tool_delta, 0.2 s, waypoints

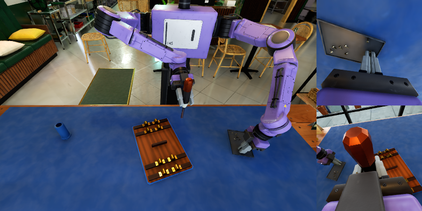R 128 404 464, 15 49 -86, -98 0 -17, 35. L 416 617 372, -19 98 1, -4 0 -100, 5. Base. Camera 634, 1 68 74, 100 -2 0

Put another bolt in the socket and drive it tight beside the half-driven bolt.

R500499501500500500491 L500500500500500500503
